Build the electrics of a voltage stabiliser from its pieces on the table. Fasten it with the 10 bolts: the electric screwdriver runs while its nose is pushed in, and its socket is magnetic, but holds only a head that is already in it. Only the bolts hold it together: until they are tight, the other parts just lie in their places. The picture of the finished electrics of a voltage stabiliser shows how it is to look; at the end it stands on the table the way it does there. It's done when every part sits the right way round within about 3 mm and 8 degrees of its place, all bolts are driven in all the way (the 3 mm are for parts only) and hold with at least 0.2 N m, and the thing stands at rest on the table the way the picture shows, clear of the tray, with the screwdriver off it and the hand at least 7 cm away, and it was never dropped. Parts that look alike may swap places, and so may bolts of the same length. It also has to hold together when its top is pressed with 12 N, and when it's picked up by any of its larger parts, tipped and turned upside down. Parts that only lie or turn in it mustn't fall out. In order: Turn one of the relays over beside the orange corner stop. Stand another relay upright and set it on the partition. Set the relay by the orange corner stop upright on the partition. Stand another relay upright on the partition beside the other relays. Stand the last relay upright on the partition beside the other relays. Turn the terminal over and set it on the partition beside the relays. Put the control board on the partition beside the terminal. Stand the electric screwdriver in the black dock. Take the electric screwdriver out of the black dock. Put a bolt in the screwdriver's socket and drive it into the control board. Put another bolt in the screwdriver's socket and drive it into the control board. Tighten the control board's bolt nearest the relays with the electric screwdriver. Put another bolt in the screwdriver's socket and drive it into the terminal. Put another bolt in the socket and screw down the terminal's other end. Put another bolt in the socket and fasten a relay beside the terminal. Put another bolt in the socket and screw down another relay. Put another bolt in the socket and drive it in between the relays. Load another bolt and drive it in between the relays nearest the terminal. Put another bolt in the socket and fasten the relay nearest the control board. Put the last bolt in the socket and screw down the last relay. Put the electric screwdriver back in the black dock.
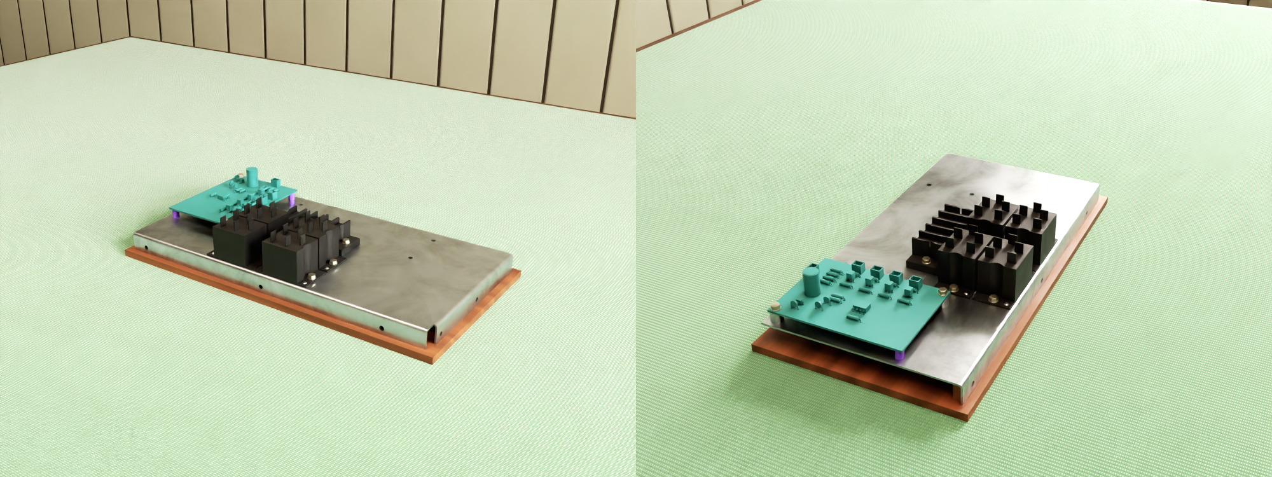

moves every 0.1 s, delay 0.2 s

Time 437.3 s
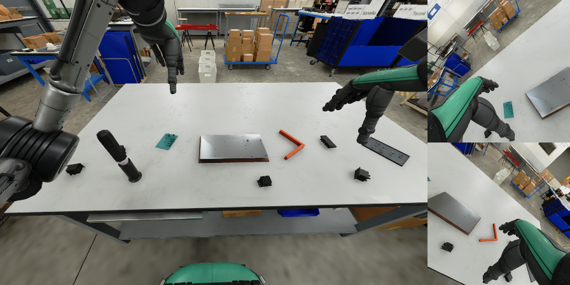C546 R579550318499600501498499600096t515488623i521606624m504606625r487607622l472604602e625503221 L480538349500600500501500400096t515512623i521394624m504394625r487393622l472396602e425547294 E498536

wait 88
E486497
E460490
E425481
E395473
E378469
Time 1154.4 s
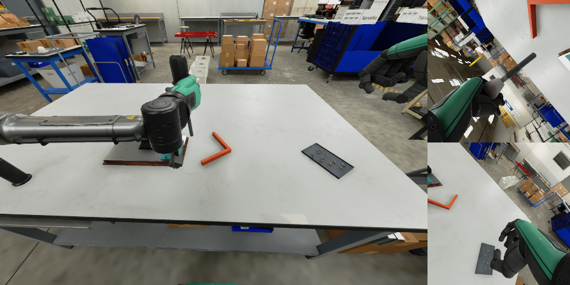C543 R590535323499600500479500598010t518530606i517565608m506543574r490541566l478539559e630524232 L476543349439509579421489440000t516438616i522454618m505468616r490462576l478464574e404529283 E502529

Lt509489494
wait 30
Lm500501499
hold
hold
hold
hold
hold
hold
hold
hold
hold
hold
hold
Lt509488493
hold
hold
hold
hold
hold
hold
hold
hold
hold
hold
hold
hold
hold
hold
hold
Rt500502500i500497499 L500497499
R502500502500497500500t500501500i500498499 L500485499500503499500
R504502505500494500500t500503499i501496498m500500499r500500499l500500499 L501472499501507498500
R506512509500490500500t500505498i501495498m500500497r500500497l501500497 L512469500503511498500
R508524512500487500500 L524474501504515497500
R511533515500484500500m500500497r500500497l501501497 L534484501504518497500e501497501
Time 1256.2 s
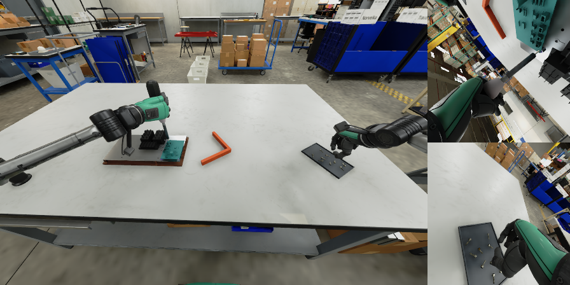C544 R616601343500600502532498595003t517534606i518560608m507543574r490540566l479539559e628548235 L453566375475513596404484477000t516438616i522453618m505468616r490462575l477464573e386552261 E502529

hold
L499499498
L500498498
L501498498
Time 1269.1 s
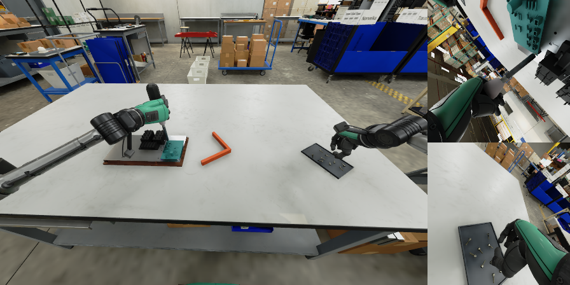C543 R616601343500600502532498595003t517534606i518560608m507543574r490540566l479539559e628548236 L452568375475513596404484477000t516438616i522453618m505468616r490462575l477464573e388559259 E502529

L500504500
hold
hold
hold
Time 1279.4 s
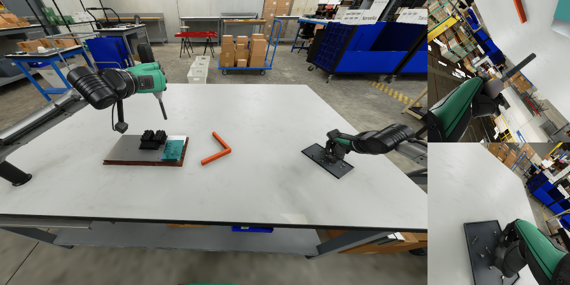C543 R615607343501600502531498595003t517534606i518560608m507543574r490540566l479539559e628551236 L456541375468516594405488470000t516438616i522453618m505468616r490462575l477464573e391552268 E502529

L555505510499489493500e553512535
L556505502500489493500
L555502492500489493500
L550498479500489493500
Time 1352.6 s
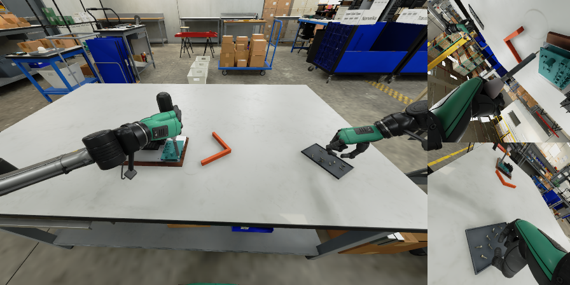C543 R618601338498600500406498534004t517534607i518561608m506544574r490541565l479539559e619556255 L469564352487513598402484489000t516438616i522453618m505468616r490463575l477464572e383550255 E502529

L499501499
hold
L500500500
hold
hold
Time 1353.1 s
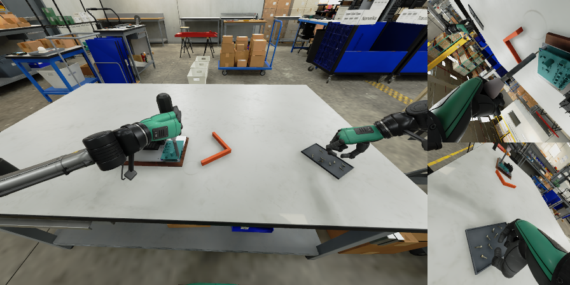C543 R618601338498600500406498534004t517534607i518561608m506544574r490541565l479539559e619556255 L469565352487513598402484489000t516438616i522453618m505468616r490463575l477464572e383550254 E502529

hold
hold
hold
hold
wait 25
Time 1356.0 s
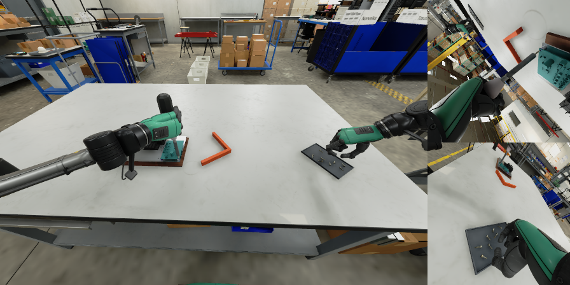C543 R618601338498600500406498534004t517534607i518561608m506544574r490541565l479539559e619556255 L469565352487513598402484489000t516438616i522453618m505468616r490463575l477464572e383550255 E502529

hold
hold
hold
hold
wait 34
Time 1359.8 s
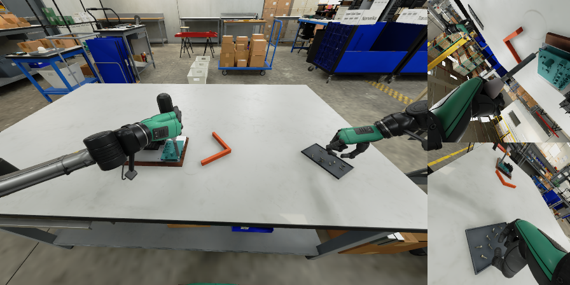C543 R618601338498600500406498534004t517534607i518561608m506544574r490541565l479539559e619556255 L469565352487513598402484489000t516438616i522453618m505468616r490463575l477464572e383550255 E502529

hold
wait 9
L499499499
hold
L499499498
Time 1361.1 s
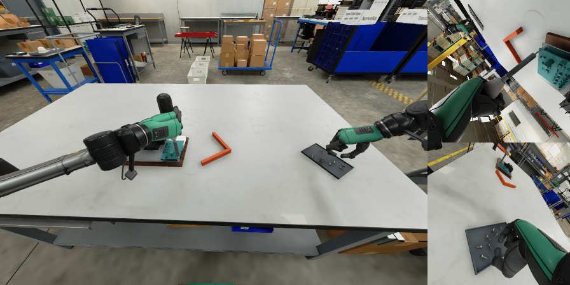C543 R618601338498600500406498534004t517534607i518561608m506544574r490541565l479539559e619556255 L469565352487513598402484489000t516438616i522453618m505468616r490463575l477464572e383550255 E502529

hold
L500500499
hold
hold
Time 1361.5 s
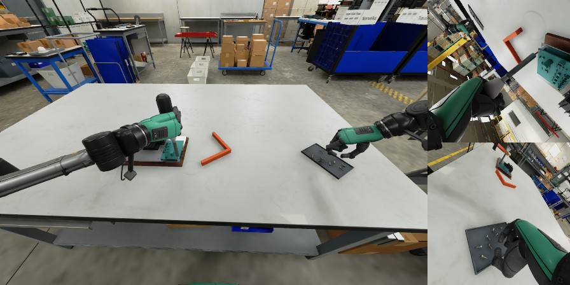C543 R618601338498600500406498534004t517534607i518561608m506544574r490541565l479539559e619556255 L469565351487513598402484489000t516438616i522453618m505468616r490463575l477464572e382550254 E502529

hold
L500500500
hold
L500500499
hold
L499499498
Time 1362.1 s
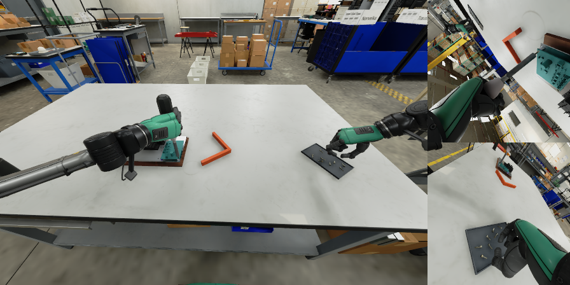C543 R618601338498600500406498534004t517534607i518561608m506544574r490541565l479539559e619556255 L469566352487513598402484489000t516438616i522453618m505468616r490463575l477464572e383550254 E502529

hold
L499499498
hold
L499499499
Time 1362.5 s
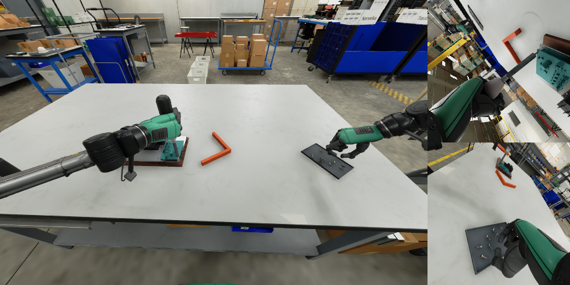C543 R618601338498600500406498534004t517534607i518561608m506544574r490541565l479539559e619556255 L468566351487513598402484489000t516438616i522453618m505468616r490463575l477464572e382550254 E502529

hold
L499500499
L500501499
L500501500
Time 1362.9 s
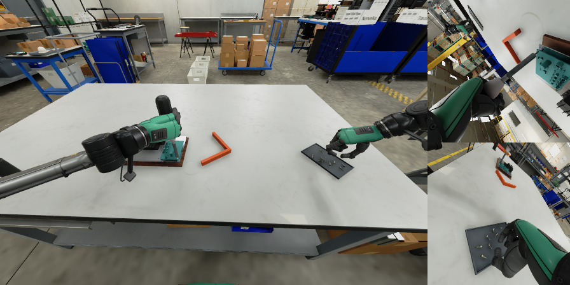C543 R618601338498600500406498534004t517534607i518561608m506544574r490541565l479539559e619556255 L468566351487513598402484489000t516438616i522453618m505468616r490463575l477464572e382550253 E502529

L500501500
L500501499
L500501499
L500501499
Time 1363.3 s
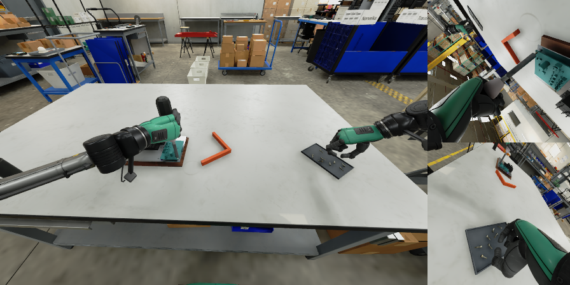C543 R617601338498600500406498534004t517534607i518561608m506544574r490541565l479539559e619556255 L468567351487513598402484489000t516438616i522453618m505468616r490463575l477464572e382550253 E502529

hold
hold
L500499499
hold
hold
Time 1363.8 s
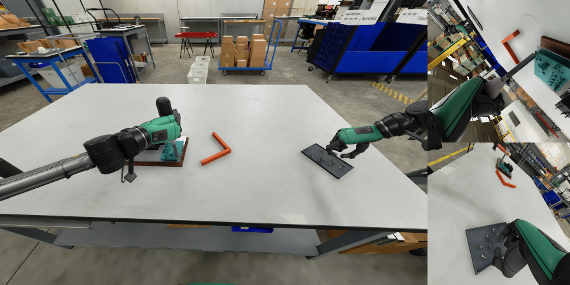C543 R618601338498600500406498534004t517534607i518561608m506544574r490541565l479539559e619556255 L468567351487513598402484489000t516438616i522453618m505468616r490463575l477464572e382551253 E502529

hold
hold
hold
hold
hold
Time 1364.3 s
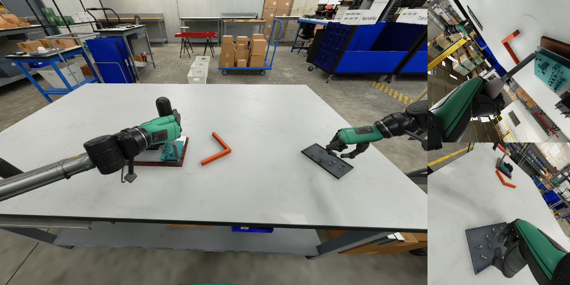C543 R617601338498600500406498534004t517534607i518561608m506544574r490541565l479539559e619556255 L468567351487513598402484489000t516438616i522453618m505468616r490463575l477464572e382551253 E502529

hold
hold
L500499499
L500500499
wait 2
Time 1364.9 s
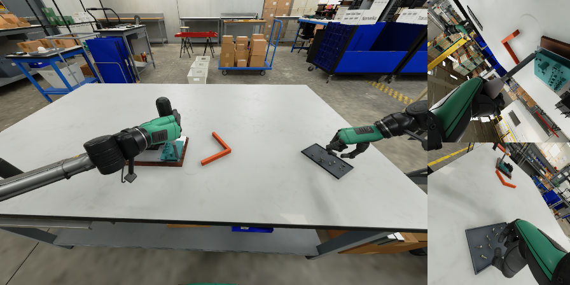C543 R618601338498600500406498534004t517534607i518561608m506544574r490541565l479539559e619556255 L468567351487513598402484489000t516438616i522453618m505468616r490463575l477464572e382551253 E502529

hold
hold
L500499499
hold
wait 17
